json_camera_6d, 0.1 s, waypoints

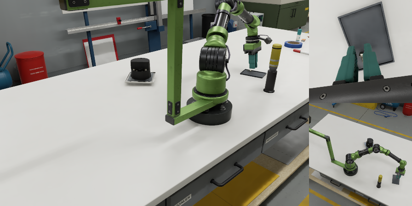R 516 -194 1434, 14 93 33, -67 34 -66, 15. Camera 1269, -2 -90 -44
{"arm": {"position": [0.516, -0.194, 1.434], "rotation": [0.724, 0.130, -0.678, -0.675, 0.337, -0.657], "gripper": 0.015}}

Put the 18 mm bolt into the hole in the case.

{"arm": {"position": [0.517, -0.184, 1.438], "rotation": [0.733, 0.125, -0.668, -0.664, 0.344, -0.664], "gripper": 0.013}}
